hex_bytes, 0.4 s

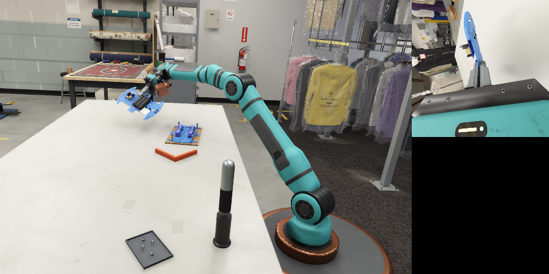R -334 369 1626, -53 52 -67, 13 83 54, 3. Base. Camera 534, 2 34 94, 100 -5 0

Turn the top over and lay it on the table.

76FA4A9C984F74C990FFF800800800
